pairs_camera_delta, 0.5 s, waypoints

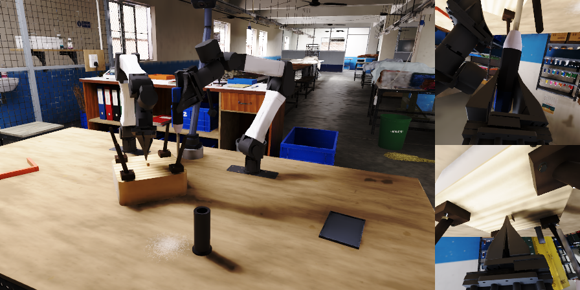R -247 42 1041, 6 98 -18, 99 -4 15, 0. L -125 -113 945, -76 55 -35, 54 24 -80, 34. Camera 1220, 2 -95 -30

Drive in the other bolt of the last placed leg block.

R: rotation rx=-0.1 ry=+0.0 rz=+0.0 | L: position x=+1 y=+8 z=+2 rotation rx=+0.7 ry=+0.3 rz=-0.3 grip=-10
